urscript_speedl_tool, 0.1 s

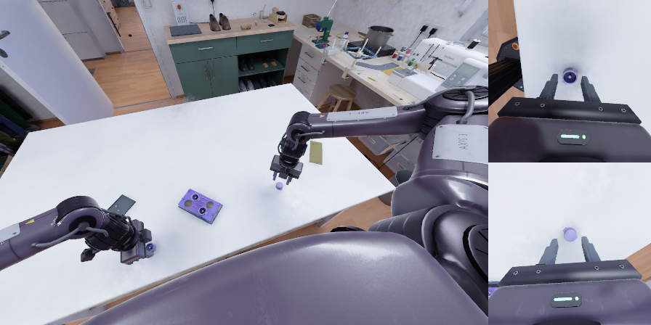R 159 599 351, 0 100 0, 92 0 -38, 46. L -331 628 99, 0 100 0, -41 0 91, 46. Base. Camera 661, 0 81 59, 100 0 0

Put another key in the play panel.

speedl(in_tool([0.000, 0.000, 0.000, 0.00, 0.00, 0.00]), a=5) # right
rq_move(148) # right
speedl(in_tool([0.003, -0.003, 0.017, 0.00, 0.00, 0.00]), a=5) # left
rq_move(149) # left
set_base([0.000, 0.000, 0.00])
